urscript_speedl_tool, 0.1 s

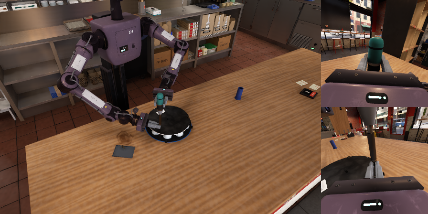R -9 826 823, 97 17 -16, -16 1 -99, 5. L -2 656 815, -19 -5 -98, -98 -1 19, 36. Base. Camera 928, 0 64 77, 100 0 0

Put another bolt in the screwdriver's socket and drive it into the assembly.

speedl(in_tool([0.021, 0.001, -0.002, 0.00, 0.00, 0.00]), a=5) # right
rq_move(255) # right
speedl(in_tool([0.000, 0.000, 0.000, 0.00, 0.00, 0.00]), a=5) # left
rq_move(253) # left
set_base([0.000, 0.000, 0.00])
